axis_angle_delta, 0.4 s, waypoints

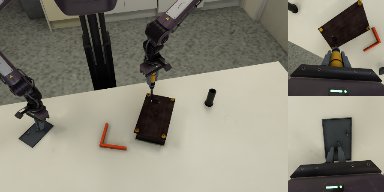R 367 -347 26, 15 -13 -98, -66 -75 0, 11. L 371 232 237, -1 0 -100, 46 -89 0, 30. Base. Camera 1161 30 1100, -63 13 -77, 21 98 -1

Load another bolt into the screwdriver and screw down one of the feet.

right position: 0.0 0.0 0.0; rotation: 0.28 0.19 0.94 0.1
left position: 0.0 -0.1 -0.5; gripper: 0.0
base: 0.0 0.0 0.0
